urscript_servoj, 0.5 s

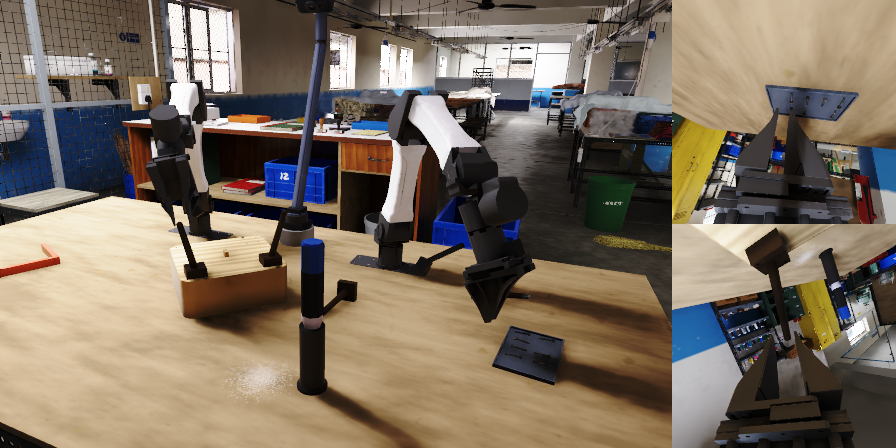R joints 32 4 108 3 81 8, 455 -12 951, 67 61 -42, -59 78 18, 27. L joints -40 13 103 36 101 28, 365 568 830, 23 43 -87, -93 36 -7, 15. Camera 1135 604 1220, -88 -37 -30, -39 92 2
servoj([0.5656, 0.0672, 1.8839, 0.0589, 1.4184, 0.1331]) # right
rq_move(165) # right
servoj([-0.6923, 0.2322, 1.8038, 0.6248, 1.7569, 0.4801]) # left
rq_move(204) # left

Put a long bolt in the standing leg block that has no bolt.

servoj([-0.8284, 0.3105, 1.8217, 0.5912, 1.8374, 0.5447]) # left
